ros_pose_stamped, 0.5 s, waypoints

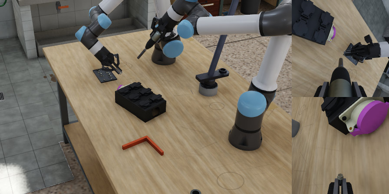R 415 -268 843, -55 45 -70, 79 2 -61, 2. L 277 -91 1098, 36 -42 -83, 54 -64 56, 34. Camera 1084 1538 1946, -35 -76 -55, -91 41 2
right_pose: {position: {x: 0.4154, y: -0.2679, z: 0.8431}, orientation: {x: -0.695, y: -0.604, z: 0.065, w: 0.384}}
right_gripper: {position: 0.0024}
left_pose: {position: {x: 0.2771, y: -0.0906, z: 1.0979}, orientation: {x: 0.898, y: 0.329, z: 0.102, w: 0.272}}
left_gripper: {position: 0.0339}

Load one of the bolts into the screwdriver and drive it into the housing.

right_pose: {position: {x: 0.3942, y: -0.2382, z: 0.8523}, orientation: {x: -0.498, y: -0.691, z: -0.077, w: 0.519}}
right_gripper: {position: 0.0003}
left_pose: {position: {x: 0.2770, y: -0.0904, z: 1.0988}, orientation: {x: 0.898, y: 0.329, z: 0.103, w: 0.274}}
left_gripper: {position: 0.0241}
